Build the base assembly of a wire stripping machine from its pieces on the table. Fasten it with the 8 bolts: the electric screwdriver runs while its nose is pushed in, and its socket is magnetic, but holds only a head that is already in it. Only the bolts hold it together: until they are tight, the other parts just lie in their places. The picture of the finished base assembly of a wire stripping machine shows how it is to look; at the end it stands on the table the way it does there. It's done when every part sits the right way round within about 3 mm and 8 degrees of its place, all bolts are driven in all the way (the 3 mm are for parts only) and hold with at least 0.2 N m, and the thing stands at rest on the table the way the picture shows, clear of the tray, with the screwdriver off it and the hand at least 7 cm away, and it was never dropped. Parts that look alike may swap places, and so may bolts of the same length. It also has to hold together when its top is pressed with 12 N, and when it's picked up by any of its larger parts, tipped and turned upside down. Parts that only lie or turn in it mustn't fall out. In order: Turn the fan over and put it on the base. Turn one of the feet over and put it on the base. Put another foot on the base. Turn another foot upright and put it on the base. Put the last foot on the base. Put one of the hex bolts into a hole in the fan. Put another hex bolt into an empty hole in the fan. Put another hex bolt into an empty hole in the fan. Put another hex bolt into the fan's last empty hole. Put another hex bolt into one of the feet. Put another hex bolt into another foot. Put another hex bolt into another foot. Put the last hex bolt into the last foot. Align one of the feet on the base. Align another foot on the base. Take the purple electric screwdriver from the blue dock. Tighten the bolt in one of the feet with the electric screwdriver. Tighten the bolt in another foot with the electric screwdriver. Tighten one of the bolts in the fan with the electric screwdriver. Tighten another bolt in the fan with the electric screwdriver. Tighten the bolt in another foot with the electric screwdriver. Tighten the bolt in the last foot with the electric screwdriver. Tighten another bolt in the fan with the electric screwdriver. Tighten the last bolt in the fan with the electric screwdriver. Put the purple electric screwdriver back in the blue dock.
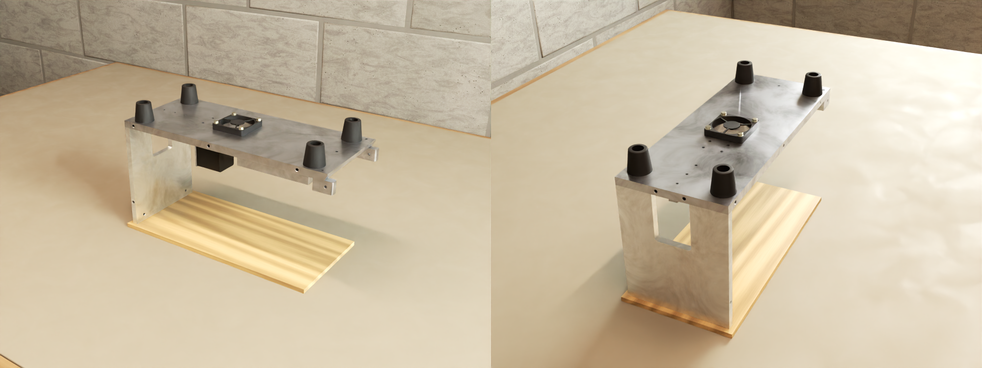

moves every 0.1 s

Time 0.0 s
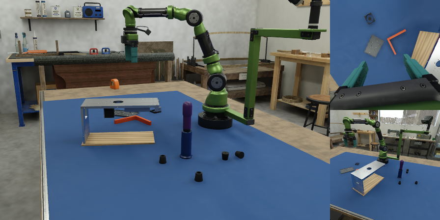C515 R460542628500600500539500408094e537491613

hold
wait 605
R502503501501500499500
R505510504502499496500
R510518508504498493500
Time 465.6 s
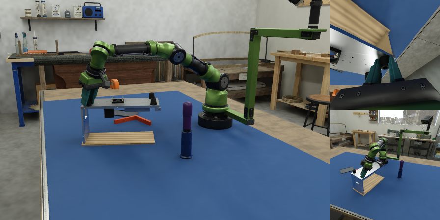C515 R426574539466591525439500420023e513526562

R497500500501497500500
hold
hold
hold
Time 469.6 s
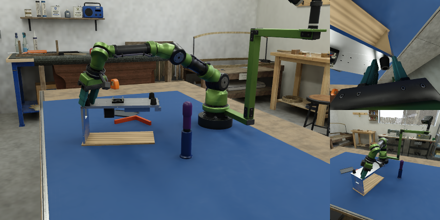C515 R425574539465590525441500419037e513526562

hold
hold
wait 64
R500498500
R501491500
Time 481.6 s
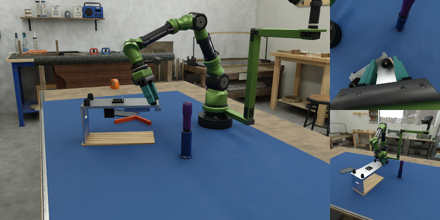C515 R493573545540591487470500405042e536494584

hold
hold
R500500500500500499476
hold
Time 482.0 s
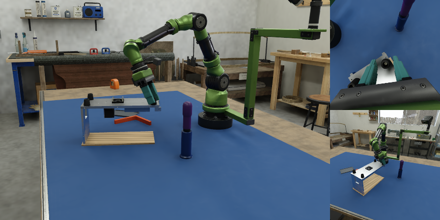C515 R493573545540591487470500405042e535495584

hold
hold
hold
hold
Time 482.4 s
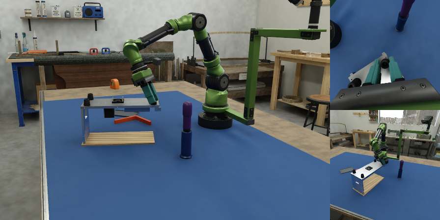C515 R493573545541590487470500405025e535495584

hold
hold
R500500500500500500494
hold
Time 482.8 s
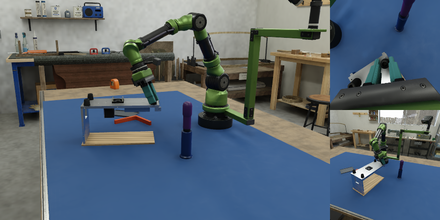C515 R493573545541591487470500405023e535495584

hold
hold
hold
hold
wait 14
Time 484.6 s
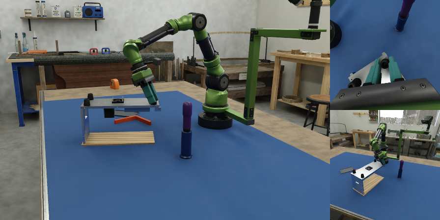C515 R493573545541591487470500405023e535495584

R498500501501501500500
R497499501502502499500
hold
hold
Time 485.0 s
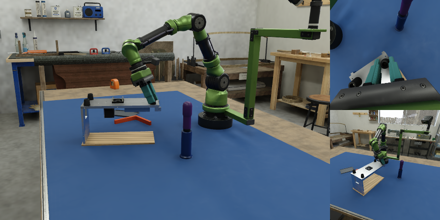C515 R492573545541590488468502405023e534495584

hold
hold
hold
hold
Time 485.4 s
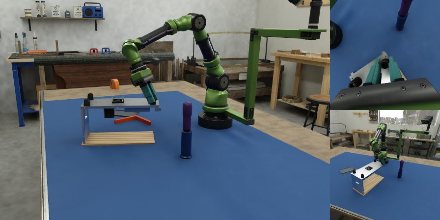C515 R492573545541590488468502405023e534495584

hold
hold
hold
hold
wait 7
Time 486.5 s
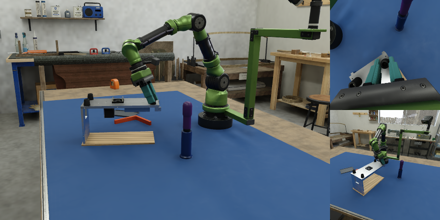C515 R492573545541590488468502405023e534495584

R500501500
R500501499500500499500
hold
hold
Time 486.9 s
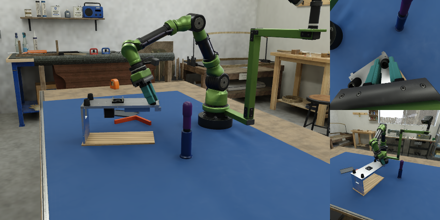C515 R492573545542590488468502405023e534496583

hold
hold
hold
hold
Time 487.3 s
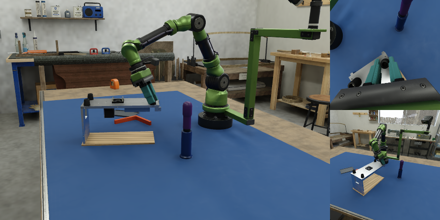C515 R492573545542590488468502405023e534496583

hold
hold
hold
hold
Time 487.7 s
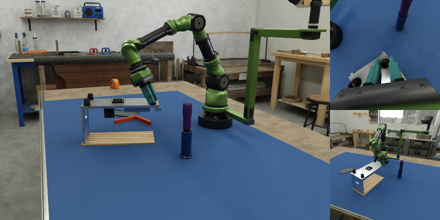C515 R492573545542590488468502405023e534496583

hold
hold
hold
hold
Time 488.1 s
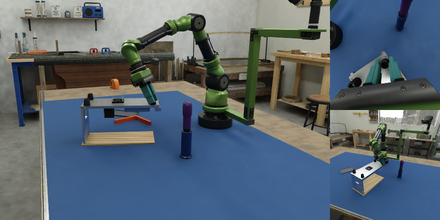C515 R492573545542590488468502405023e534496583

hold
hold
hold
R500500500500500500514
hold
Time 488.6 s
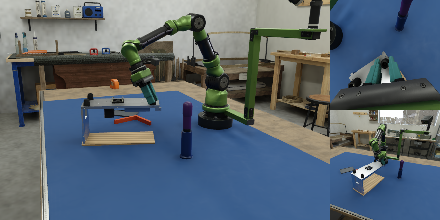C515 R492573545542590488468502405023e534496583

hold
hold
hold
hold
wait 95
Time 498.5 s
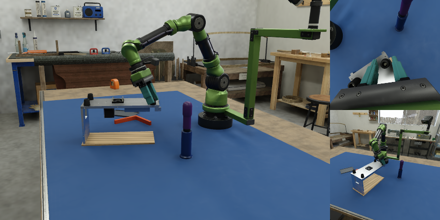C515 R492573545542590488468502405037e534496583

R499493500
R499483500
R502473497498500495500
R506467493496500490521
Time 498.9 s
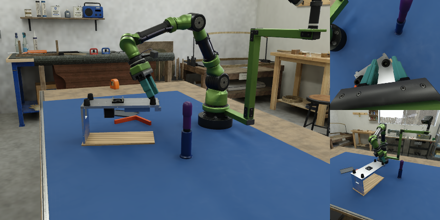C515 R492566544544589487468502405037e534495584

R513475481495500486500
R520487468494500483500
R523499462493499482500
R522507463493499482500e486516482
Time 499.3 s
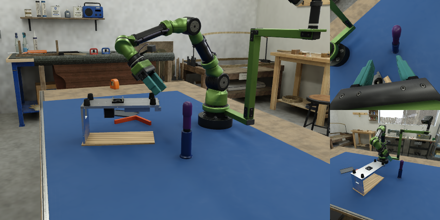C515 R501560530567572480469502405058e529499581

R520516467493500482500
R520523470493500482500
R518529474493500483500
R516532478493500484500
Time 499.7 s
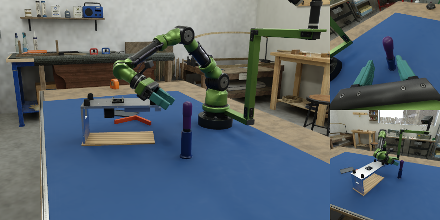C515 R510571518583549474470500404058e521508573

R515528482495501487500
R516523486497501491500
R515515491498500495500
R512508496
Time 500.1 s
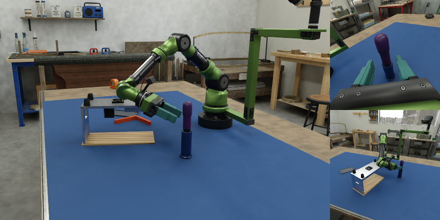C515 R517579513589537472470500405058e518516568

R507504498
hold
hold
hold
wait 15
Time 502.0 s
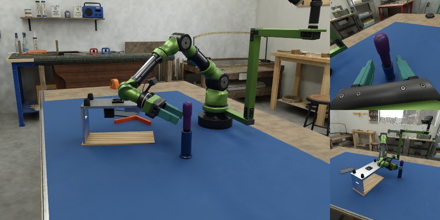C515 R518580512588537472470500405058e518515567

R502500500
R509503497
R515505493
R516506493
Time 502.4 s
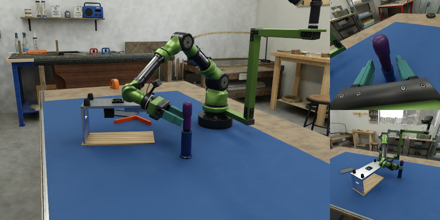C515 R522582511588537472470500405058e520514566

R514506495
R510505497
R507503497
hold
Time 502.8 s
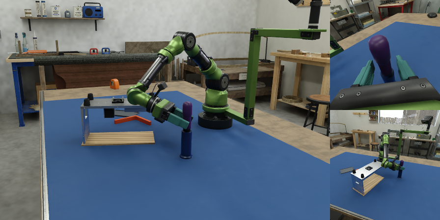C515 R527583509588537472470500405058e522514564

hold
R500500500500500500460
R500500500500500500460
R500500500500500500460
hold
R500500500500500500460
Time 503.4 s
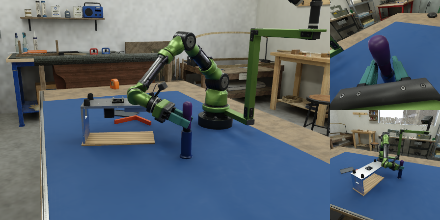C515 R527583509588537472470500405033e522514564

R500500500500500500467
hold
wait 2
R500497500
R500493500
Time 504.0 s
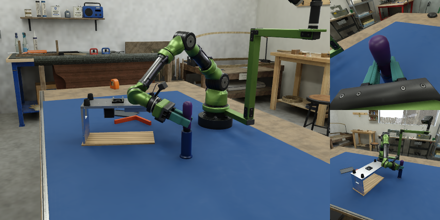C515 R527583509588538472470500405029e523514564

R500488500
R500486500
R499490500
hold
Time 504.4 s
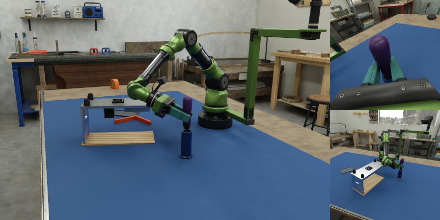C515 R526579509588538472470500405029e524511566

hold
hold
R500499500
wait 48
R500498500
R501492500
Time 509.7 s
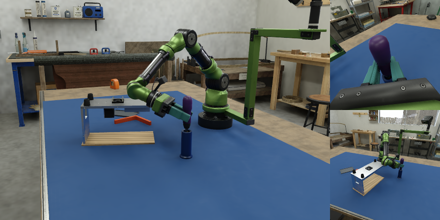C515 R526578509588538472470500405029e524511566

R501484501
R501475501
R501468501
R500464500
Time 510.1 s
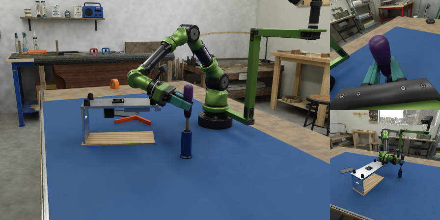C515 R527566510588538472470500405029e527507569

R498464502
R493466507500503499500
R486468514500507500500
R478472522500510500500
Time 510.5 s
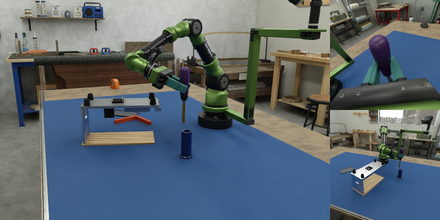C515 R524553513587538468465500406029e530501576

R473475527500512499500
R471479528500513499500
R471481528500514500500
R470480529500514500500
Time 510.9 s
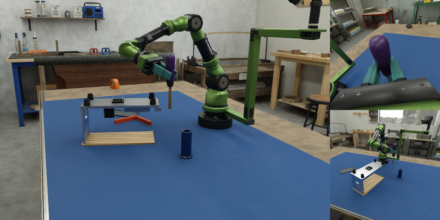C515 R509542526577538449444500417029e531496586

R470478530500513500500
R471479530500512500500
R473483529500512500500
R478491525499510500500
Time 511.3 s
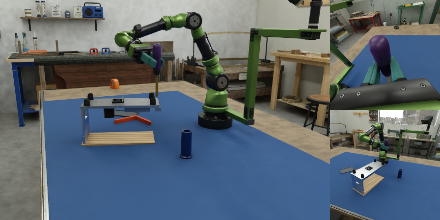C515 R496534539566538435430500429029e532494594

R484499519499507500500e499500504
R491505510500504499500
R497508503
R499506501
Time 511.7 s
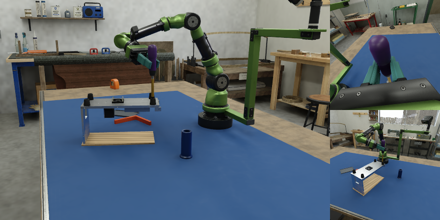C515 R493536543563537432426501433029e531494595

hold
hold
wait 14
R501500499
R501501498
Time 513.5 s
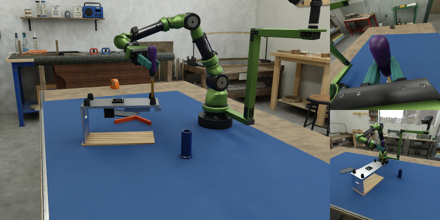C515 R493537543563537432426500432029e531494595

hold
R500501499
hold
hold
